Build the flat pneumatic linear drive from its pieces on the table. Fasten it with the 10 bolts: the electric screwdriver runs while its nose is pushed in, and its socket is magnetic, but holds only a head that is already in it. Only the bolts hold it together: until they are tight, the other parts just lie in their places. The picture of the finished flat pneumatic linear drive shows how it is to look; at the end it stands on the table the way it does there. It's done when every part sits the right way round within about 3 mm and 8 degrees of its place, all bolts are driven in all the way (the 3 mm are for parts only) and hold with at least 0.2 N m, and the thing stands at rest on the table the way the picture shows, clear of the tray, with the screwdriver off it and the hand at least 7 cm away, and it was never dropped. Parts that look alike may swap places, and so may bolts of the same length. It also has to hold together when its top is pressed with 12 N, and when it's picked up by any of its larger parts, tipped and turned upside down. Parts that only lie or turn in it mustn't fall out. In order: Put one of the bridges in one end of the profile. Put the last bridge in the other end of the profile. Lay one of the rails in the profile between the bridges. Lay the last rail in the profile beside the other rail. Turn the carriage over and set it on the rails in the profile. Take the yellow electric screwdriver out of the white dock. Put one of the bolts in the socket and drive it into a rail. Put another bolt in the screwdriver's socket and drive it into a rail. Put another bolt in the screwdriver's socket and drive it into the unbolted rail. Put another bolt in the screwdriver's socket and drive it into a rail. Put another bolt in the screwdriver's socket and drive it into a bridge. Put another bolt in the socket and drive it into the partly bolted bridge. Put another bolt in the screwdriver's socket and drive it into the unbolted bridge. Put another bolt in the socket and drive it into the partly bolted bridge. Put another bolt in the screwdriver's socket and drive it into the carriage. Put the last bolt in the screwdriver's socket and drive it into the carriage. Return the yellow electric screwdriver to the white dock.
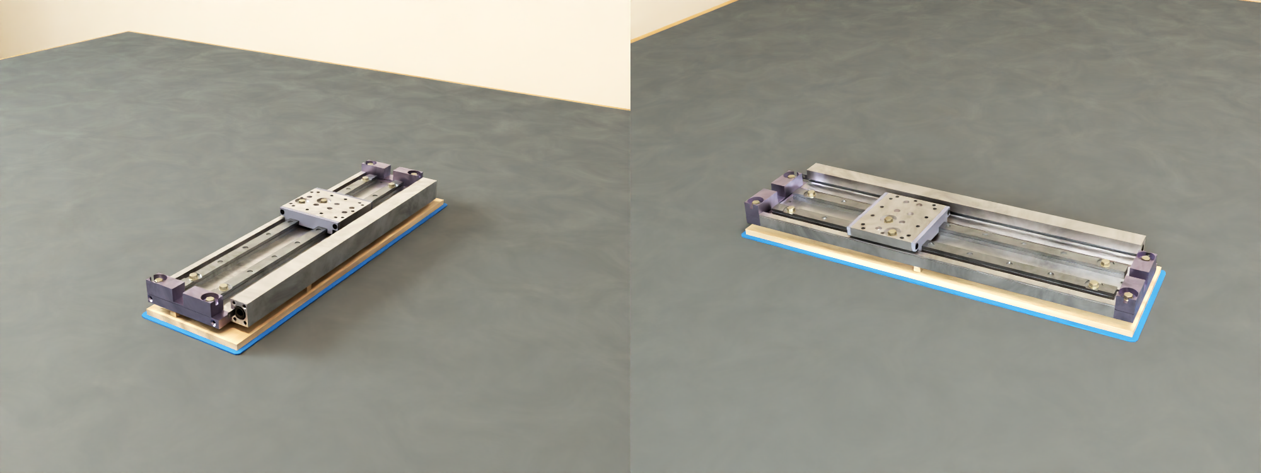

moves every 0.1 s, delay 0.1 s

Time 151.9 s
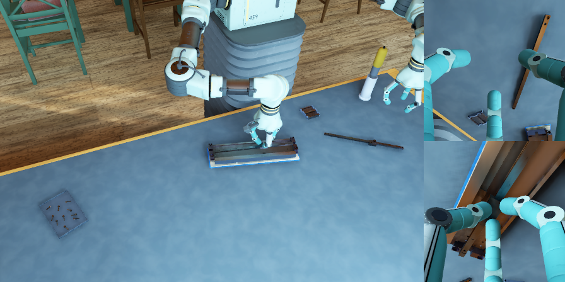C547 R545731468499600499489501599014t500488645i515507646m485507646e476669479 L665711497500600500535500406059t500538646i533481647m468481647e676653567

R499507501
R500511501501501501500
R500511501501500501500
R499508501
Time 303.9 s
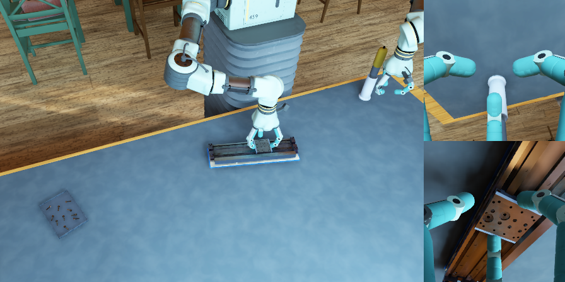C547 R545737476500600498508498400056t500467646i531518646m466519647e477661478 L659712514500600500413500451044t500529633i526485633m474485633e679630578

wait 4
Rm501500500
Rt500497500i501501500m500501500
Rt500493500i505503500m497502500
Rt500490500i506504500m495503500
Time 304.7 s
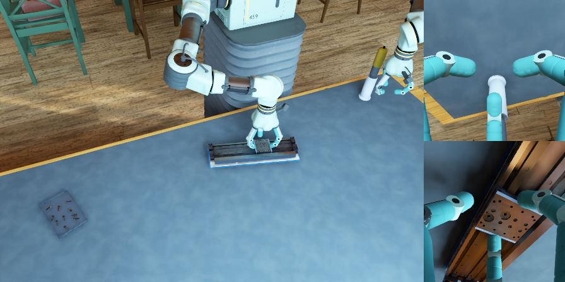C547 R544737476500600498508498400058t500465646i532519646m467519647e476661478 L659712514500600500413500451044t500529633i526485633m474485633e679630578

Ri505503500
hold
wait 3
R499498500
R499496500t500497500i503501500m498502500
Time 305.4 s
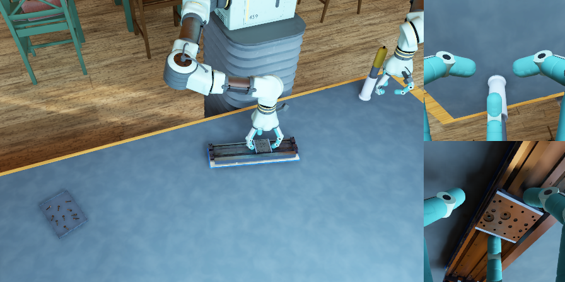C547 R544737476500600498508498400071t500456646i537522646m462522647e476661478 L659712514500600500413500451044t500529633i526485633m474485633e679630578

R499492500
R500488501t500496500i504503500m496503500
R499483501501501499500t500494500i506504500m494503500
R499481501t500496500i504503500m496502500
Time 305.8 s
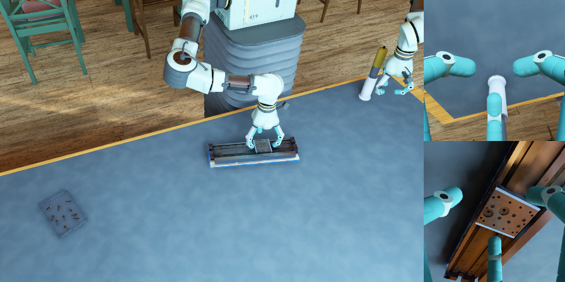C547 R545735475500600498508498400079t500452646i541524646m459524647e476660477 L659712514500600500413500451044t500529633i526485633m474485633e679630578

R499483500t500494500i506503500m494503500
R499488500
R499493501
hold
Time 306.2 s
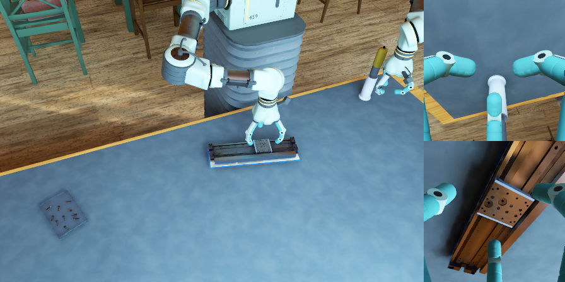C547 R544729475501600499507499400092t500446646i547527646m453527647e475656477 L659712514500600500413500451044t500529633i526485633m474485633e679630578

hold
hold
R499499500
hold
hold
hold
R499499501
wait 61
Ri499500500m501500500 Lt500502500i501499500m499499500
R496497499500502500500 L499495501500498500500
R491495497500506500500t500503500i497499500m502499500 L499489501500496500500i501499500m499499500
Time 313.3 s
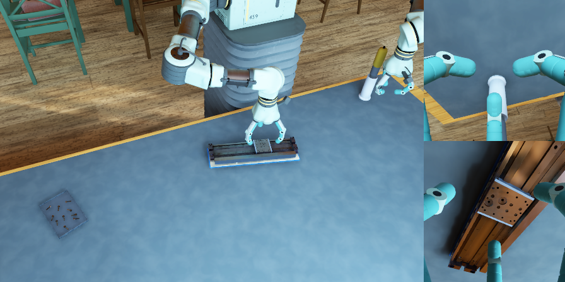C547 R544729475501600499507499400093t500445646i547527646m453527647e475656477 L659712514500600500413500451044t500530633i526485633m474485633e679630578

R483491492500513500500t500504500i495497500m504497500 L498478500500491500500t500505504i505497504m495497504
R474487488500520500500t500511499i487492499m513493499 L498468501500485500500t500504503i503499502m497499502
R467483483500527500500t500519498i477486496m523487496 L497458500500479500500t500505507i507496510m492496510
R461481480500531500500t500525495i471483491m529483491 L498452500500476500500t500505507i503499504m497499504
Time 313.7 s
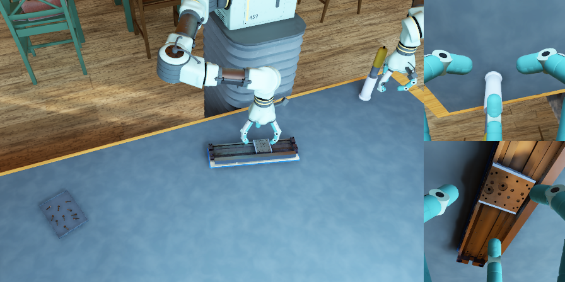C547 R540727473500600499493499400081t500451646i541524646m458524647e470655478 L659706514500600500418500443053t500535636i530483635m470483635e678627579

R459481478500533500500t500498501i505503501m495502501 L499449502500475500500t500507508i507496509m493496509
R458480477500534500500t500493503i511506504m490506504 L500450505500476500500t500505503i502499501m499499501
R458480478500534500500t500491502i514508504m487508504 L499458516500480500500t500505503i506496505m494496505
R459480479500534500500t500500501i503502501m498501501 L498467527500485500500t500507502i507496503m493496503
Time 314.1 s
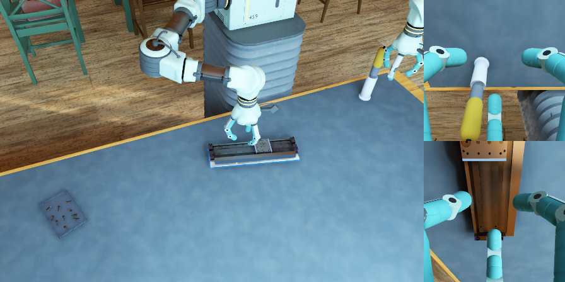C547 R525720465500600499454499411058t500461646i531518645m469518646e457652482 L659688514500600500439500420068t500542644i537479644m463479644e677620582

R461482481500532500500 L498480542501491500500m494496502
R465483483500528500500t500502500i498499500 L499488552t500504500
R473485486500522500500t500503499i496498499m504498499 L499495555t500502500
R482489490500515500500t500507498i492495498m508495498 L498496553
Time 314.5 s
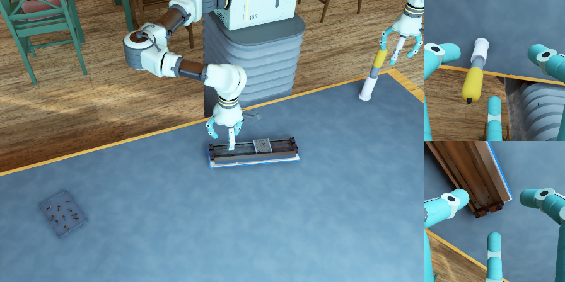C547 R511714457501600499423500437062t500461647i534520646m466519647e447649487 L659679527500600500451500413082t500549646i543475647m457475647e679618595

R490494495500508500500t500501500i500500501m500500501 L497497542
Rt500498501m497502501 L498497530
L499498516
R500499500
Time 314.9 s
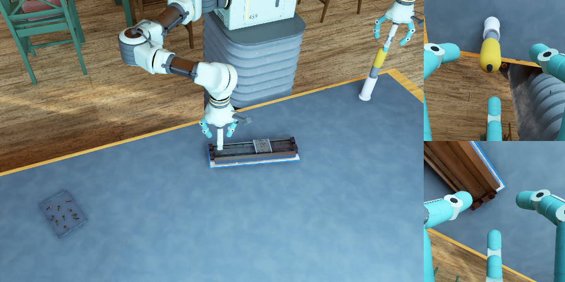C547 R506711454501600500415500448056t500463646i531518647m469518647e444648489 L658678543500600500451500413084t500550646i543475647m457475646e681623610

L499499502500499500500
hold
hold
hold
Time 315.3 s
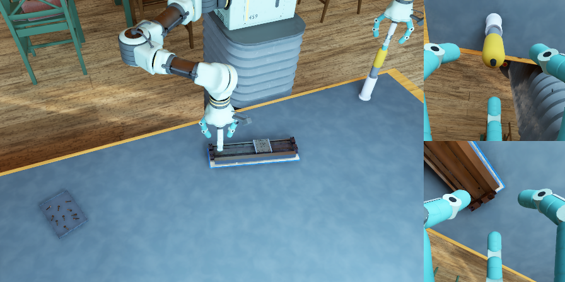C547 R506711454501600500415500448060t500462647i533519647m467519647e444648488 L658679545500600500452500412084t500550646i543475647m457475646e682624611

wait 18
L499503501
L499508502
L499517502
L500523502
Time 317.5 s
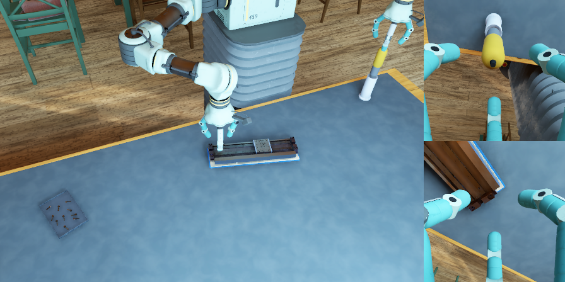C547 R506711454501600500415500448060t500462647i533519647m467519647e444648488 L658680545500600500452500412084t500550646i543475647m457475646e682625611

L499529502
L499532502i499500500m500501500
L499532503t500494500i492504499m507505500
L500530503t500487499i484509497m516509498
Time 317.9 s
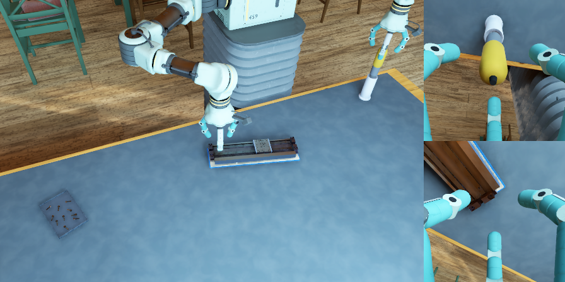C547 R506711454501600500415500448060t500462647i533519647m467519647e444648488 L658690545500600500452500412084t500550646i543475647m457475646e683629611

L500526503t500478496i474515493m527515493
L500523502t500477494i475515491m526515491
L499519501t500481492i479512489m521512489
L498515501t500492495i490506494m510505494
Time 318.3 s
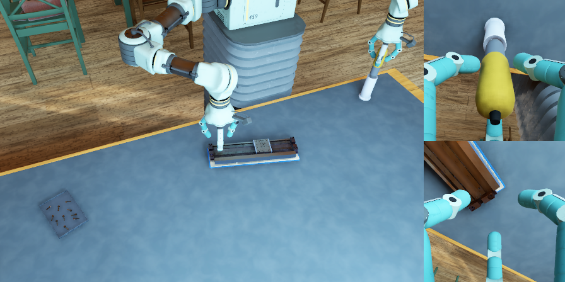C547 R506711454501600500415500448060t500462647i533519647m467519647e444648488 L658701546500600501452500412032t500528643i519489641m481489641e683633611

L498514501t500510497i512493493m488492493
L499514502t500512492i514492492m485491492
Lt500513494i514492493m484491493
L500501501t500502497i505497500m495497500
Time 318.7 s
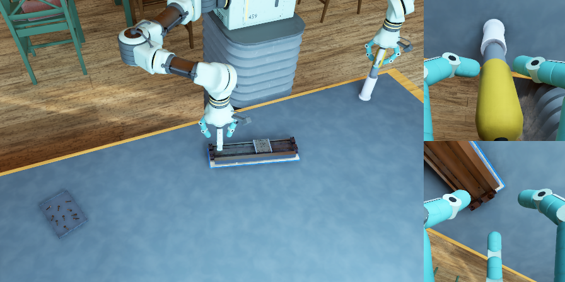C547 R506711454501600500415500448060t500462647i533519647m467519647e444648488 L658705546500600500452500412045t500533637i525486633m475485633e684635610

Lt500498500i499500502m501501502
Lt500495500i497501503m503502503
hold
Li499501501
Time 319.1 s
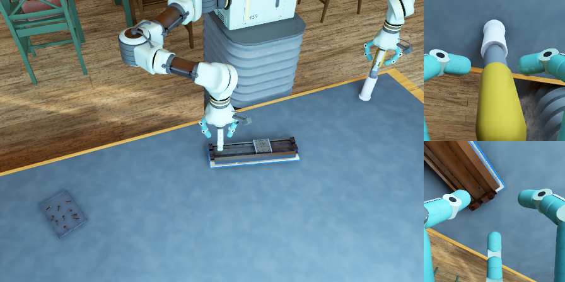C547 R506711454501600500415500448060t500462647i533519647m467519647e444648489 L658706546500600500452500412053t500534634i530483633m470483633e684635611

L499500500
L499502501
R499499501 L499504501
L499505501
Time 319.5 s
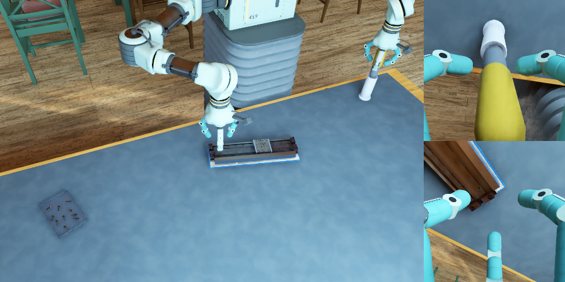C547 R506711454501600500415500448060t500462647i533519647m467519647e444648488 L658706546500600500452500412050t500533634i529484634m471483634e684635610

L499506501
L499505501
L499505500
L500499501
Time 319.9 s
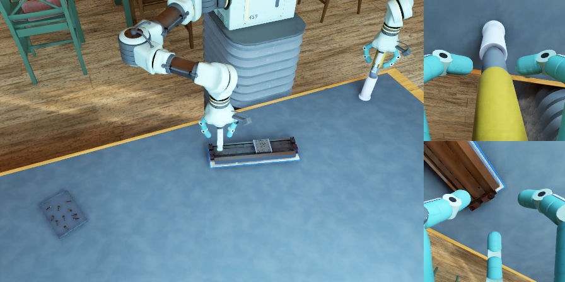C547 R506711454501600500415500448060t500462647i533519647m467519647e444648489 L658709546500600500452500412050t500533634i529484634m471483634e684636610

hold
hold
L500499501
hold
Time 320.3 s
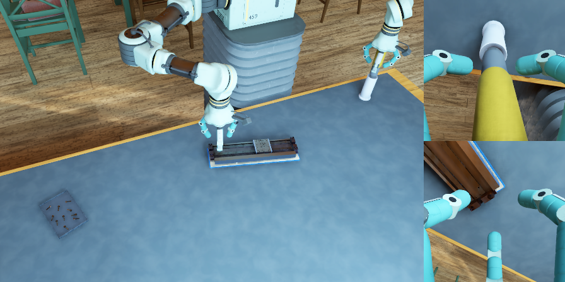C547 R506711454501600500415500448060t500462647i533519647m467519647e444648489 L658708546500600500452500412050t500533634i529484634m471483634e684636610

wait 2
Lt500496499i496502499m505503499
L500499501500501499500
Lt500497499i496502499
Li495503499m505503499
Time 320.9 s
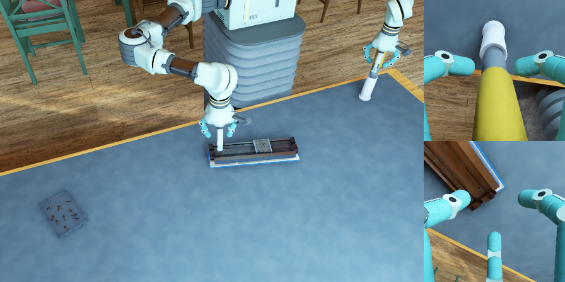C547 R506711454501600500415500448060t500462647i533519647m467519647e444648489 L658708546500600500452500412044t500530633i526485633m474485633e684636610

Li495503500m505503500
Lt500498500i495503500
Lt500494500i495503500m504503500
Li495503500m505503500
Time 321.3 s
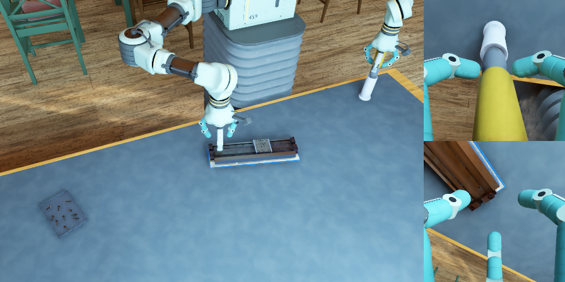C547 R506711454501600500415500448060t500462647i533519647m467519647e444648489 L658708546501600500451501413035t500528633i521488633m480488633e684635610

Lt500496500i495503500m505503500
L499498500t500499499i497502498m503501498e501504499
L499495500t500493495i489506492m511506492
L500491501t500487491i481511485m518510485
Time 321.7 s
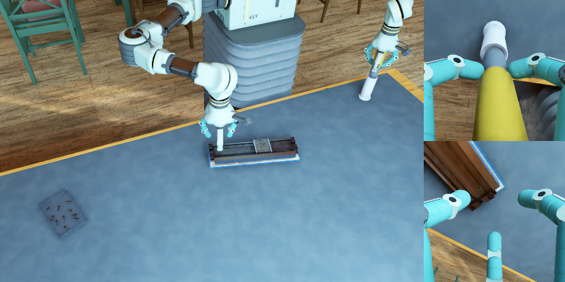C547 R506711454501600500415500448060t500462647i533519647m467519647e444648489 L658708546501600500451501413028t500524633i518490634m482490634e684636610

L499483501t500484490i479512482m521512483
L498474501t500485491m520511484
L497466501
L497456500
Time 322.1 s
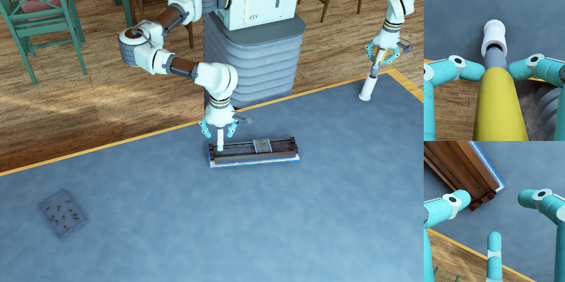C547 R506711454500600500415500448060t500462647i533519647m467519647e444648489 L658704546500600500451501413025t500523632i517490632m484491632e684636611

L498450500
L499446500i480512483
L499447501
L500451501
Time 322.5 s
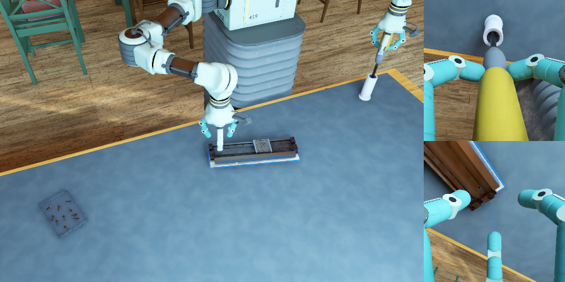C547 R506711454500600500415500448060t500462647i533519647m467519647e444648489 L657687546500600500451500413025t500523632i517490632m484491632e683630611

L500459501
L500470500
L500480501
hold
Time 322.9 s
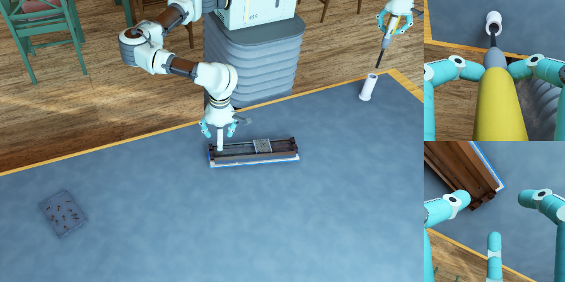C547 R506711454501600500415500448060t500462647i533519647m467519647e444648489 L657672546500600500451500413025t500523632i517490632m484491632e682625611

L499495501
hold
hold
hold
hold
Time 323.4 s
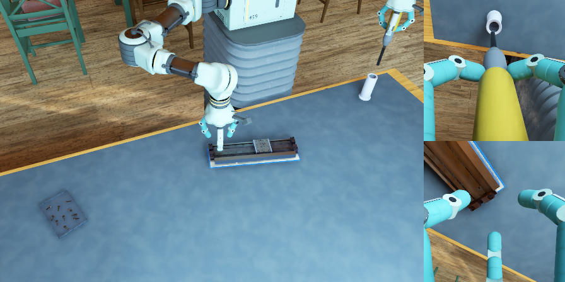C547 R506711454500600500415500448060t500462647i533519647m467519647e444648489 L657670545500600500451501413025t500523632i517490632m484491632e681624611

hold
Li480513483 B500495500
B500485500
B500473500
B500461500
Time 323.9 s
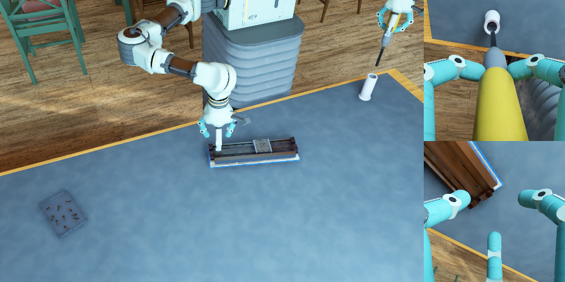C547 R504711453500600499415500448060t500462647i533519647m467519647e442648488 L655671545500600500451500413025t500523632i517490632m484491632e679624610

B499451500
Lm519511485 B499444500
B499438499
L501498502 B500434499
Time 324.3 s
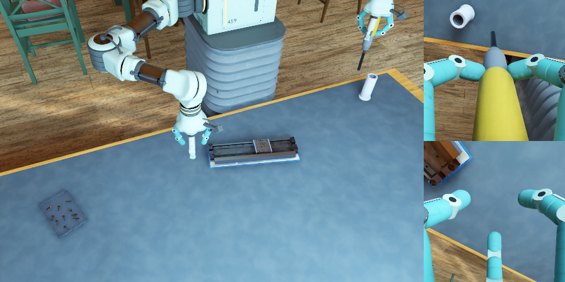C547 R482711445501600500415500448060t500462647i533519647m467519647e423648481 L634670537501600500451501413025t500523632i517490632m484491632e661623602

B500433500
B500434500
B499437500
B500442500
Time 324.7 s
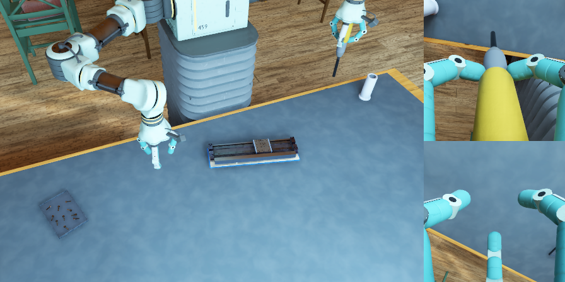C547 R456711435501600500415500448060t500462647i533519647m467519647e398648471 L608670526501600500451501413025t500523632i517490632m484491632e635624593

B500449500
B500458500
B499469500
B500481500
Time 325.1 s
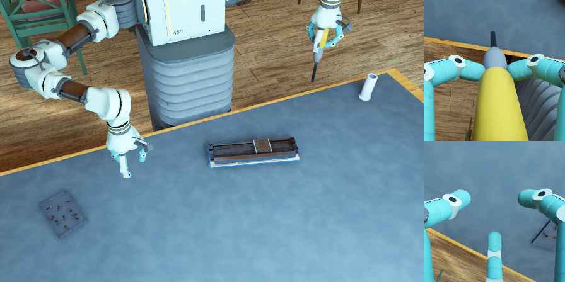C547 R437711428501600500415501448060t500462647i533519647m467519647e377648463 L588670519501600501451501413025t500523632i517490632m484491632e615624585

hold
L503499503499500501500
hold
hold
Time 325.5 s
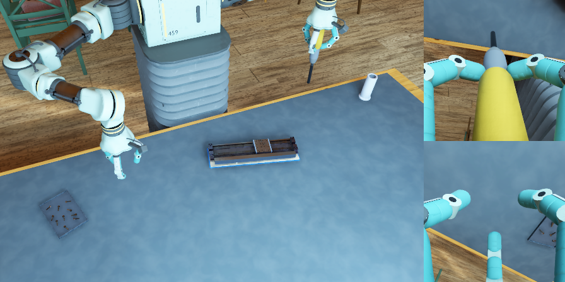C547 R435711427500600500415500448060t500462647i533519647m467519647e373648462 L587670519500600500451500413025t500523632i517490632m484491632e610624584

hold
hold
hold
hold
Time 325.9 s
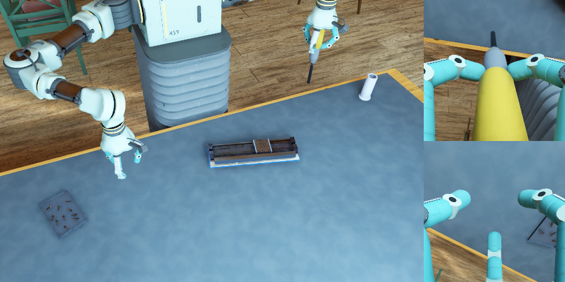C547 R435711427501600500415500448060t500462647i533519647m467519647e373648462 L586670518500600500451500413025t500523632i517490632m484491632e611624584

hold
hold
hold
hold
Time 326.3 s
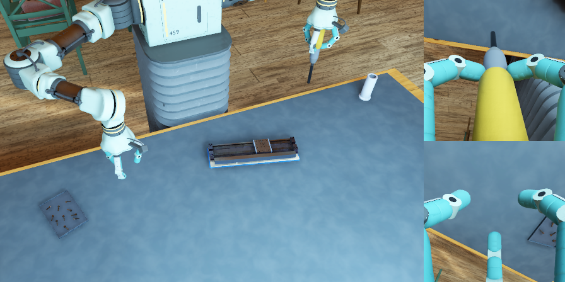C547 R435711427500600500415500448060t500462647i533519647m467519647e373648462 L586670519500600500451500413025t500523632i517490632m484491632e611624584

Rt500499500i501501500m499500500
Rt500490502i509505502m492505502
Rt500476504i522513503m478512503
Rt500464501i531518501m469518501
Rt500469497i529517497m472516497
Rm483510496
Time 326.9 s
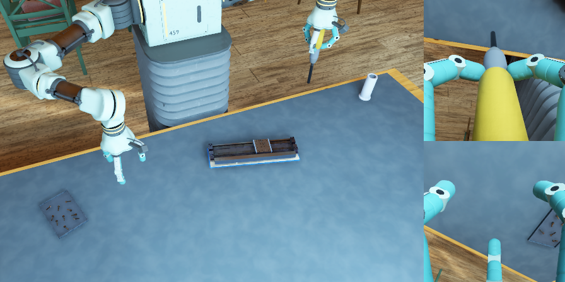C547 R435711427500600500415500448108t500437651i553531650m446531650e373648462 L586670519500600500451500413025t500523632i517490632m484491632e611624584

Rt500491497
Rm497502499
Rt500498500
hold
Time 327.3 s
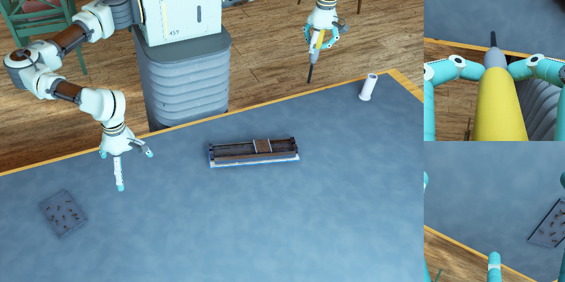C547 R435711427500600500415500448142t500418646i571541647m430540647e373648462 L586670519500600500451500413025t500523632i517490632m484491632e611624584

Rt500501500
Rt500501500
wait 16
Li480513482
hold
hold
hold
hold
hold
Rt500501500i499500500
R495500499500504500500
R490502496500510500500t500502500i498499500m502499500
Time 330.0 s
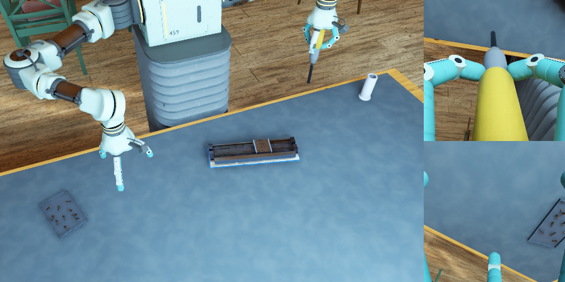C547 R435711427500600500415500448142t500419646i570541647m429541646e373648462 L586670519500600500451500413025t500523632i517491632m484491632e611624584

R480505492500521500500t500504501i496497502m505497502
R471507488500530500500t500509503i489493504m512493504
R461510484500540500500t500516504i479488505m521488505
R456512482500546500500t500518503i476486504m524486504
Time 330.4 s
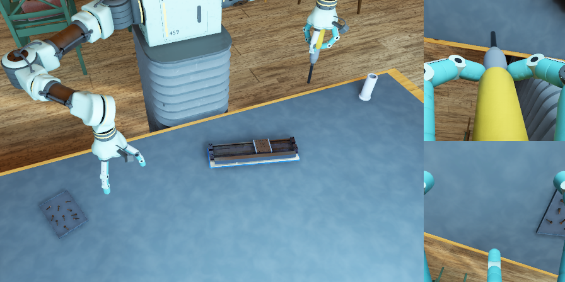C547 R427713424500600500403500474130t500426649i563536650m437536649e370650464 L587670519500600500451500413025t500523632i517491632m484491632e611624584

R453513481499549500500t500520502i474485501m527485501
R453512481499550500500t500518499i477487497m523487497 Lm518511485
R453512481500550500500t500512498i487492496m513492496
R453512481500550500500t500505498i496498497m504498497
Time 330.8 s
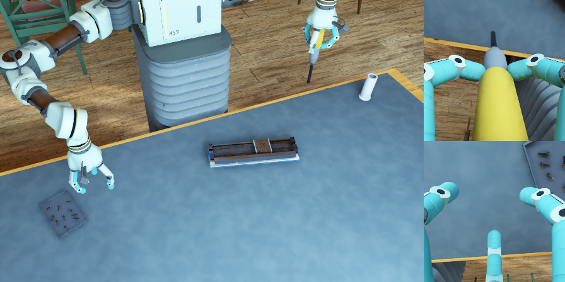C547 R411718416501600500406501535065t500451650i532519650m468518650e364653469 L586670519500600500451500413025t500523632i517491632m484491632e611624584

R454513481500550500500t500496498i506504499m493504499
R454513481500549501500i511506499m489507499
R457511481500546501500t500486498i521512498m479512498
R462509483499541501500t500495499i509505498m491505498
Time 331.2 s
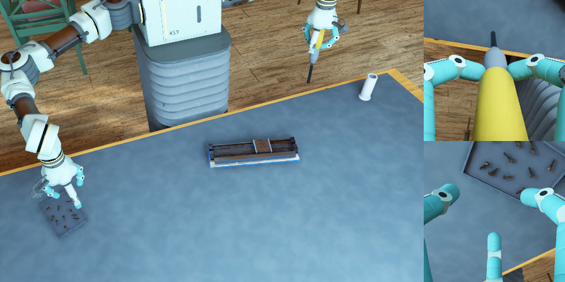C547 R394723409500600500445500584076t500449648i537522648m462522648e361656471 L586670519500600500451500413025t500523632i517491632m484491632e611624584

R472507488499531501500t500494499i511506499m490506499
R481504493499521501500t500491499i511506499m489506499 Li480514482
R491501497499511500500m489506500
R496500499
